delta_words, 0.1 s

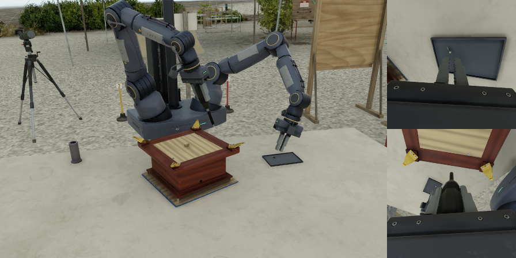R 25 346 1192, 31 94 12, -70 14 70, 31. L 355 608 1269, -36 92 -14, 93 36 -3, 8. Base. Camera 659, -1 37 93, 100 3 0

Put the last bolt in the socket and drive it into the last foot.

R left 42 up 7 near 7 tipnear 1 tipleft 3 close 10 L left 5 down 2 away 2 tipnear 5 cw 20 tipright 6 open 3 B500500500
